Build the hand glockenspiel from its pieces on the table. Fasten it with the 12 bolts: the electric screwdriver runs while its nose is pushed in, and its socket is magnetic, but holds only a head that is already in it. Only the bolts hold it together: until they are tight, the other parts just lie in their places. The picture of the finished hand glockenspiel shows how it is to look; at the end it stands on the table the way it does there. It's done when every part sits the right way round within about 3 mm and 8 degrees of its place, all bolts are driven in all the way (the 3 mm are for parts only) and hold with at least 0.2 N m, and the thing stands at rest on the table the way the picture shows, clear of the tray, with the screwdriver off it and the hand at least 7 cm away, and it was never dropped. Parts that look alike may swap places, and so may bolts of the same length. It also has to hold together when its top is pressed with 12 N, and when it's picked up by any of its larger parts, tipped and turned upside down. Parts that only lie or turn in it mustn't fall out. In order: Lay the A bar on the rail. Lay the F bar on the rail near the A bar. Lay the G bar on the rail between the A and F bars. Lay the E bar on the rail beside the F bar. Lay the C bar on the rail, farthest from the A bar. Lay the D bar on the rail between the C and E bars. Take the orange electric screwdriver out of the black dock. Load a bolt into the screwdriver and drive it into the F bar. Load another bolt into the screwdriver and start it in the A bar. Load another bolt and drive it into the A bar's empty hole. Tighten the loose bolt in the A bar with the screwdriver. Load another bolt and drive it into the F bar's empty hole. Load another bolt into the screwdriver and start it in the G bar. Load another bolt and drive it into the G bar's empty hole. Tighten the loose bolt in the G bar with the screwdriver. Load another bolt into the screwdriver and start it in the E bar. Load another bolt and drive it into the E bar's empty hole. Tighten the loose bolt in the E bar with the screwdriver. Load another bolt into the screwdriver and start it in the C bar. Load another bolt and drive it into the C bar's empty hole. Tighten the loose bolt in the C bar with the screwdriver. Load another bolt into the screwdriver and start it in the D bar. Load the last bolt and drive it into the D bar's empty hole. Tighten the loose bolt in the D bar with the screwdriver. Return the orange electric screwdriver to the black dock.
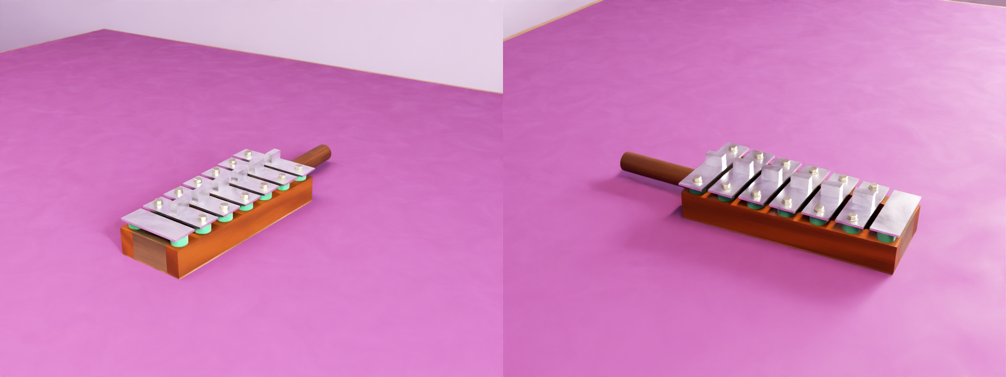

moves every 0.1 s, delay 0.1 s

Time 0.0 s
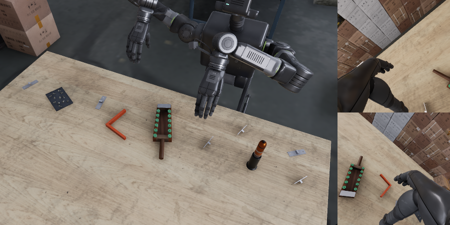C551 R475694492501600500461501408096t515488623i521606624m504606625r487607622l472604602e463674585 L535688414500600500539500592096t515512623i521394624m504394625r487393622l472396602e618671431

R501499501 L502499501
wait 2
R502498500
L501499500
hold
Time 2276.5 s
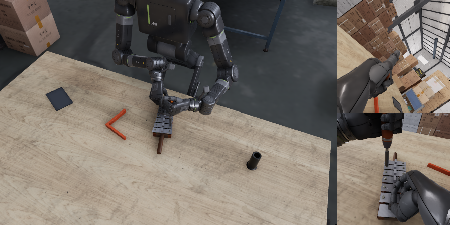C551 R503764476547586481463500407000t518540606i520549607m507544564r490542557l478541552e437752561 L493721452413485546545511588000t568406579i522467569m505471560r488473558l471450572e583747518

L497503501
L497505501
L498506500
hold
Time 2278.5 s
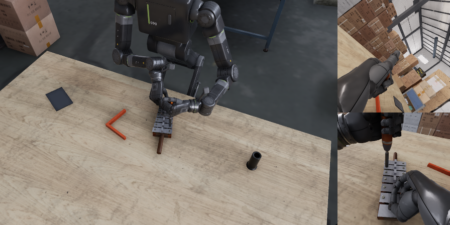C551 R503764476547586481463500407000t518540606i520550607m507544564r490542557l478541552e437752561 L493723453413486546545512588000t568406579i522467569m505471561r488472559l471450573e583747518

hold
hold
hold
hold
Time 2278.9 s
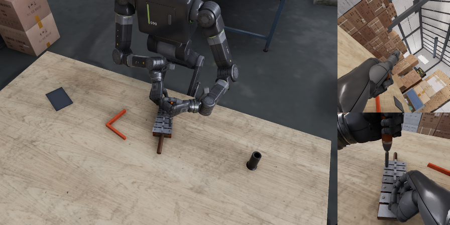C551 R503764476547586481463500407000t518540606i520550607m507544564r490542557l478541552e437752561 L493723453413486547545512588000t568406579i522467569m505471561r488473558l471450573e583747518

hold
hold
hold
hold
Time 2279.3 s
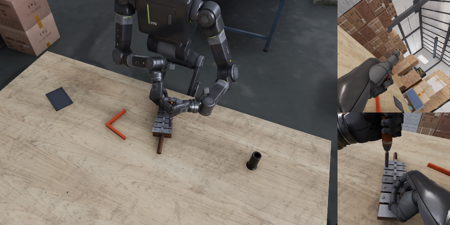C551 R503764476547586481463500407000t518540606i520550607m507544564r490542557l478541552e437752561 L493723453413486547545512588000t568406579i522467569m505471561r488473558l471450573e583747518

L499502500
L499500500
L499497500
L498492499
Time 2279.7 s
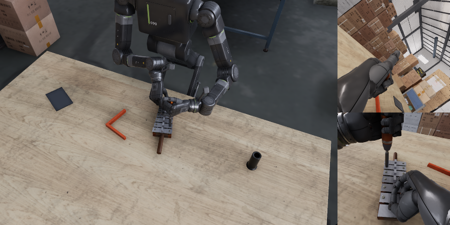C551 R503764476547586481463500407000t518540606i520549607m507544564r490542557l478541552e437752561 L493722453413486547546512588000t568406579i522467569m505471560r488473558l471450573e583747518

L498488499
L499484500
L499488500
L498491500
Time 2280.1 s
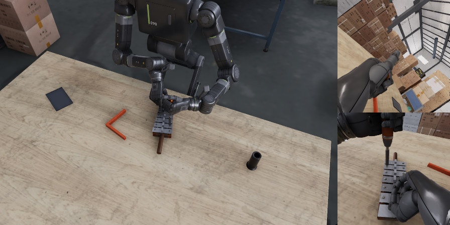C551 R503764476547586481463500407000t518540606i520549607m507544564r490542557l478541552e437752561 L493718453413485547545511588000t568406579i522467569m505471560r488473558l471450572e584746517

hold
L498497500
hold
hold
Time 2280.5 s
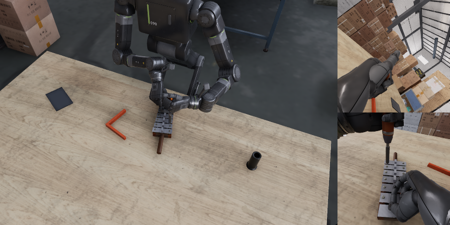C551 R503764476547586481463500407000t518540606i520549607m507544564r490542557l478541552e437752561 L493717453413485547545511588000t568406579i522467569m505471560r488473558l471450572e585745517

hold
hold
hold
hold
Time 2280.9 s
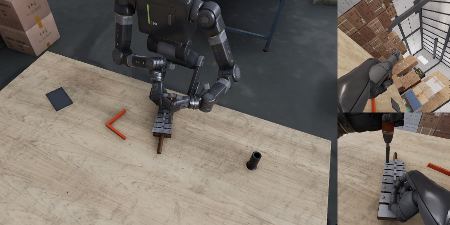C551 R503764476547586481463500407000t518540606i520549607m507544564r490542557l478541552e437752561 L493717453413485547545511588000t568406579i522467569m505471560r488473558l471450572e585745516

hold
hold
hold
hold
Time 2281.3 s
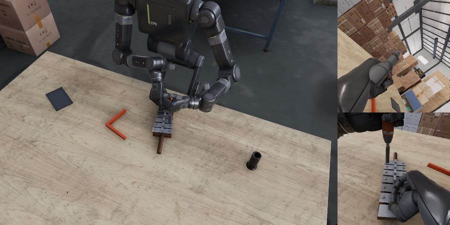C551 R503764476547586481463500407000t518540606i520549607m507544564r490542557l478541552e437752561 L493717453413485547545511588000t568406579i522467569m505471560r488473558l471450572e585745516

hold
hold
hold
hold
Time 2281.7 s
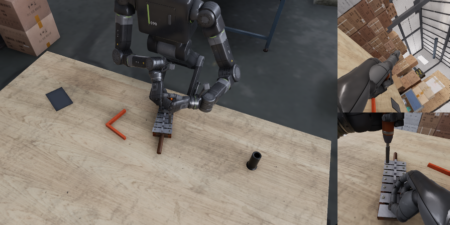C551 R503764475547586481463500407000t518540606i520549607m507544564r490542557l478541552e437752561 L493717453413485547545511588000t568406579i522467569m505471560r488473558l471450572e585745517

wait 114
R499503501 L501499499
R499500501 L505499496500498499500
R498495501 L511497492500496499500
R493486501500498501500 L519494487500493499500
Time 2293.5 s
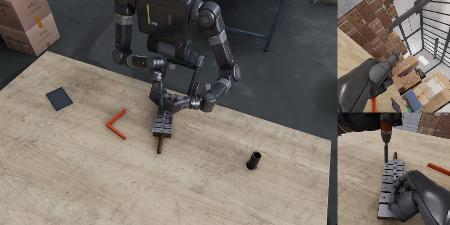C551 R502764476547586482463500407000t518540606i520550607m507544564r490542557l478541552e437752561 L495716451412485544543511590000t568406579i522467569m505471560r488473558l471450572e586745517

R484478502499496502500 L528492482499491500500
R471475504499493504500 L537491478499488500500
R460474505500491505500e462488493 L542490476500486500500
R451473506500489506500 L545490474500485499500
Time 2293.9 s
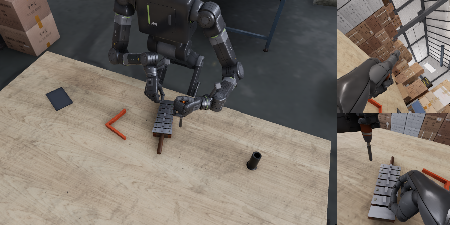C551 R492755477544588485471498404000t518540606i520550607m507544564r490542557l478541552e427749558 L509713441406485529528511595000t568406579i522467569m505471560r488473558l471450572e591743520

R447472506499487507500 L544491473500486499500e516492505
R446472505499487507500 L544491473500486500500
R447471504499487507500 L544491474500485500500
R449473505500487506500 L543490473500485500500
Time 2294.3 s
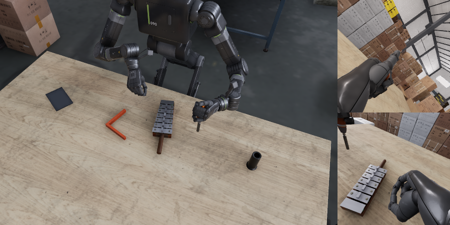C551 R470744479537592490489494401000t518540606i520550607m507544564r490542557l478541552e408741558 L528710429402485510508511599000t568406579i522467569m505471560r488473558l471450572e596741522

R448476505500487507500t500502499i500499499 L543490472500485499500e510491498
R447479504499487507500t498492505i498508504m500499503r500500502l500500502 L543491470500485499500
R447482504499487506500t496478509i497525509m499499507r500499504l500499503 L542492470500486500500
R445484506500488506500t496473509i495533509m499499508r500498508l501498506 L543491471500486500500e507492493
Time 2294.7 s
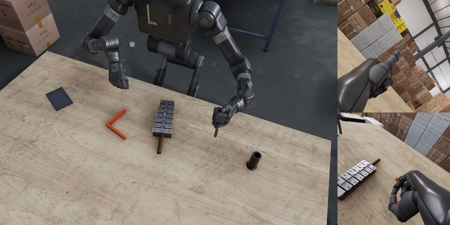C551 R449735481529596496508493401003t516533611i519559612m507543567r490542559l478541554e391729563 L546707416402485489488511599000t568406579i522467569m505471560r488473558l471450572e599738520

R443484508500488507500t497480504m500500506 L544489472500485499500
R443484510499487507500t499487501m500500504l500499504 L543489473500485499500
R444483510499487506500 L541491474500485500500
R443481509499487506500t502496500r500500501l500500501 L542492475500485500500e505492491
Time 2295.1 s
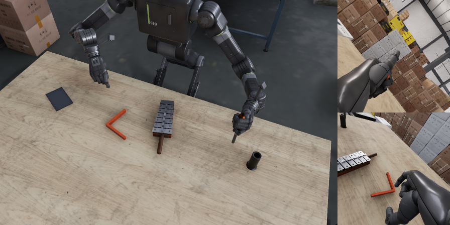C551 R423728485519598499528494404039t514510615i515584617m506543574r490540566l478539560e380718572 L566703402407485467465511593000t568406579i522467569m505471560r488473558l471450572e601734517

R446480507499488507500t501499500 L540494476500485499500
R447481507499488507500t501500500 L537497476500485499500
R448482508500487507500 L531501478500485500500
R448483509500487507500 L523503484500487500500
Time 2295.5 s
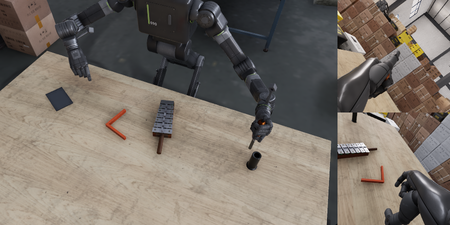C551 R401720489509600501545497411039t515509615i515584617m506543574r490540566l479539560e374709577 L581703392415485449447511584000t568406579i522467569m505471560r488473558l471450572e601733513

R448483509499488507500 L516503489500489499500
R451484509499489506500 L511502494500492499500
R458487508499490505500 L507500497500495500500
R470490505500493504500 L503499499
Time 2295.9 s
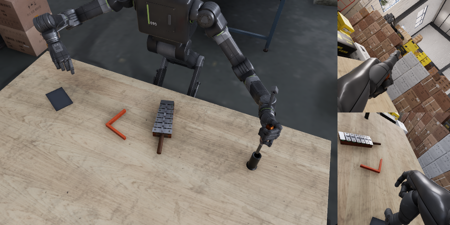C551 R384715491502600501557499418039t515509615i515584617m506543574r490540566l479539560e372703577 L585704389420485441440511579000t568406579i522467569m505471560r488473558l471450572e600733512

R481493503500496503500 L500498500501499500500
R492497501
hold
hold
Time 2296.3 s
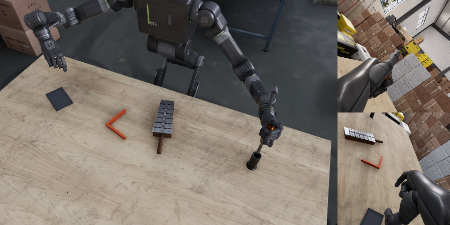C551 R379714492500600501560501420039t515509615i515584617m506543574r490540566l479539560e371701576 L585704389421485441439511578000t568406579i522467569m505471560r488473558l471450572e600733512

hold
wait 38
L500499501
L500501501500500499500
L501505502
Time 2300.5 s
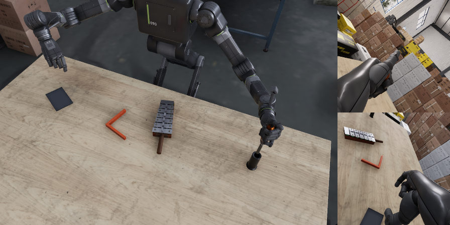C551 R379714492500600501560501420039t515509615i515584617m506543574r490540566l479539560e371701576 L586705389421485441439511579000t568406579i522467569m505471560r488473558l471450572e600733512

L501512502500500499500e492507500
L501519501
L500526499
L500530499500500499500
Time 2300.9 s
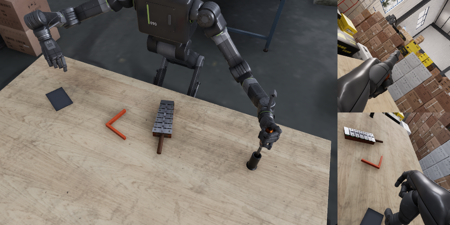C551 R379714492500600501560501420039t515509615i515584617m506543574r490540566l479539560e371701576 L586712389421486441439511578000t568406579i522467568m505471560r488473558l471450572e594737511

L499532500e480512496
L500527501
L500522501
L500515501
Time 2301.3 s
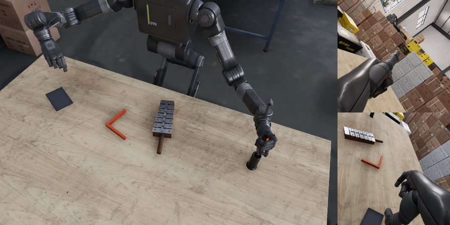C551 R379714492500600501560501420039t515509615i515584617m506543574r490540566l479539560e371701576 L586724389421486441439512579000t568406579i522467568m505471560r488473558l471450572e587742510

L499509500
L500504500
L500501501
hold
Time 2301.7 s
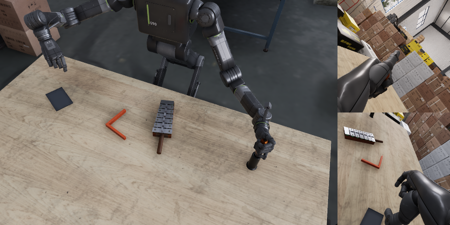C551 R379714492500600501560501420039t515509615i515584617m506543574r490540566l479539560e371701576 L586727388421486441439511579000t568406579i522467568m505471560r488473558l471450572e585742510

hold
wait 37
L500499501
L499500501
L499501502499500500500
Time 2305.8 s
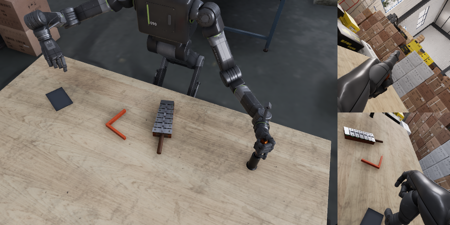C551 R379714492500600501560501420039t515509615i515584617m506543574r490540566l479539560e371701576 L586728389421486441439511579000t568406579i522467568m505471560r488473558l471450572e585742510

hold
L500500501
L500500501
L500501501
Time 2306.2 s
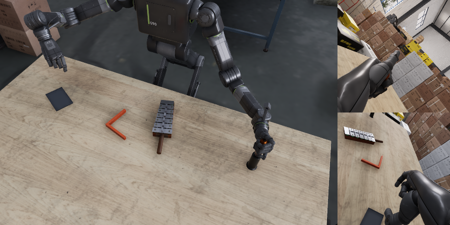C551 R379714492500600501560501420039t515509615i515584617m506543574r490540566l479539560e371701576 L586728389421485441439512578000t568406579i522467568m505471560r488473558l471450572e584743509

L500502501
L500502500
L500502500
L500501501
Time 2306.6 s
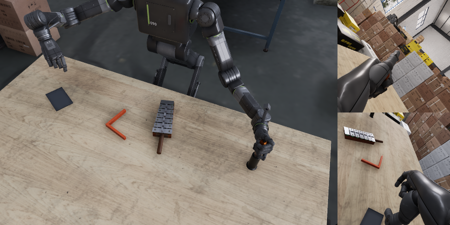C551 R379714492500600501560501420039t515509615i515584617m506543574r490540566l479539560e371701576 L586730389421485441439512578000t568406579i522467568m505471560r488473558l471450572e583743509

L500501501
L500500501
hold
L500499501
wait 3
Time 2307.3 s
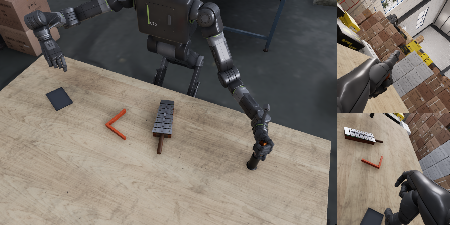C551 R379714492500600501560501420039t515509615i515584617m506543574r490540566l479539560e371701576 L586731389421485441439512578000t568406579i522467568m505471560r488473558l471450572e583743509

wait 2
Li500499495m500497496r500498497
Li500496504m500496508r501496507l500499502
Li500481524m500483532r500483530l500495510
Li501460534m500456547r499458544l499485516
Li501461526m500450540r498455535l498486515
Li502467513m500461520r498464518l498488508
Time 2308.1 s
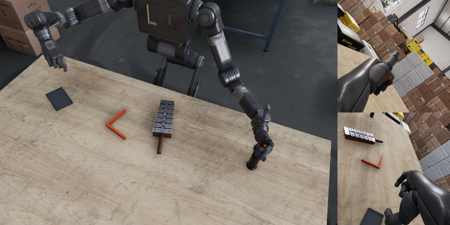C551 R379714492500600501560501420039t515509615i515584617m506543574r490540566l479539560e371701576 L586731389421485441439512578000t565404580i522441598m505445601r488448596l470441586e583743509

Li501486503m500482505l498493503
R500499501 Lm500493501
Lr500498501l500498500
hold
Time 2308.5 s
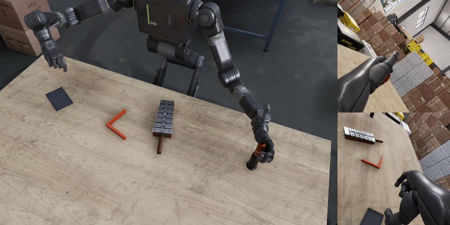C551 R379714492500600501560501420039t515509615i515584617m506543574r490540566l479539560e371701576 L586731389421486441439512578000t564404580i523420605m505417611r487422605l468431591e583743509

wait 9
L501499501
L502498502
L506498503
L511499503
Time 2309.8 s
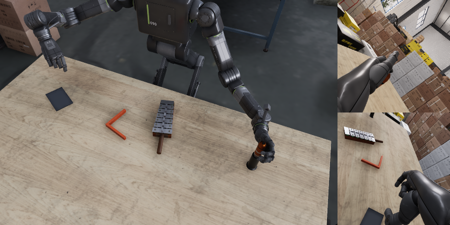C551 R379714492500600501560501420039t515509615i515584617m506543574r490540566l479539560e371701576 L587730390421486441439512578000t564404580i523420605m505416611r487422606l469431591e584743509

L516500506
L521499509e513496505
L525498514
L528496518
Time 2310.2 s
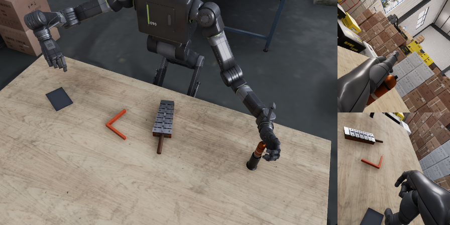C551 R379714492500600501560501420039t515509615i515584617m506543574r490540566l479539560e371701576 L595730393421486441439512578000t564404580i523420605m505416611r487422606l469431591e588741511

L528492522
L528485523
L526479521
L524476518
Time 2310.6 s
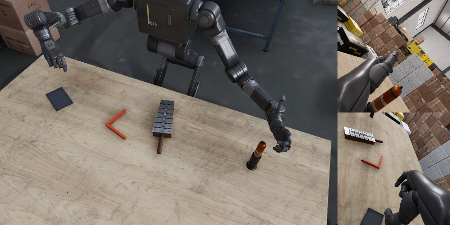C551 R379714492500600501560501420039t515509615i515584617m506543574r490540566l479539560e371701576 L607726401421486441439512578000t564404580i523420605m505416611r487422606l469431591e595740518

L518478513
L511484510
L505491505
hold
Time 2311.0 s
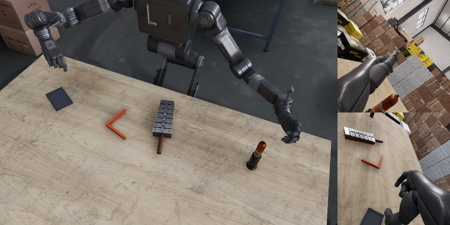C551 R379714492500600501560501420039t515509615i515584617m506543574r490540566l479539560e371701576 L612719406421486441439512578000t564404580i523420605m505416611r487422606l469431591e600738521

hold
hold
hold
hold
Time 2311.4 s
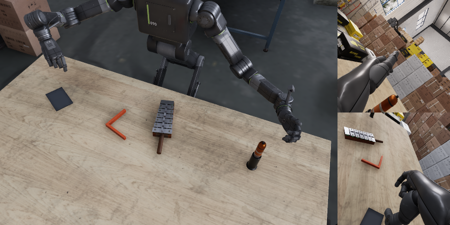C551 R379714492500600501560501420039t515509615i515584617m506543574r490540566l479539560e371701576 L612719406421485441439512578000t564404580i523420605m505416611r487422606l469431591e600738521

hold
hold
hold
hold
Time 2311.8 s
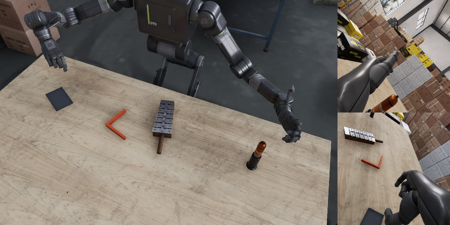C551 R379714492500600501560501420039t515509615i515584617m506543574r490540566l479539560e371701576 L612719406421485441439512578000t564404580i523420605m505416611r487422606l469431591e600738521

done
